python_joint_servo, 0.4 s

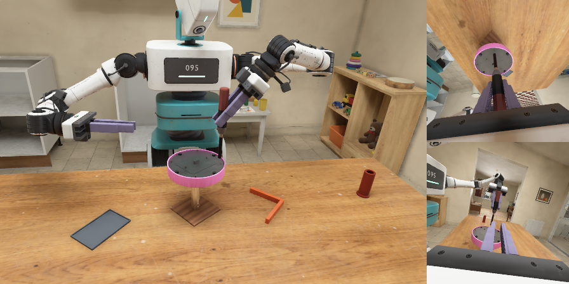R joints 15 62 -9 100 -31 67 -84, 442 -208 308, 17 99 -1, 98 -17 10, 15. L joints 105 42 -86 96 125 -71 -36, 464 46 333, -1 -63 -78, 100 -1 0, 28. Torso joints 335. Base. Camera 1258 -123 655, -88 17 -44, 17 98 4
right.servo_j([0.255, 1.088, -0.164, 1.749, -0.534, 1.168, -1.460])
right.gripper.move(0.015)
left.servo_j([1.830, 0.740, -1.496, 1.672, 2.183, -1.244, -0.635])
left.gripper.move(0.028)
torso.move(0.335)
base.move(0.000, 0.000, 0.000)

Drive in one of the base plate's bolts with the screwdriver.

right.servo_j([0.254, 1.087, -0.164, 1.748, -0.534, 1.169, -1.462])
left.servo_j([1.852, 0.581, -1.515, 1.670, 2.139, -1.149, -0.500])
left.gripper.move(0.019)
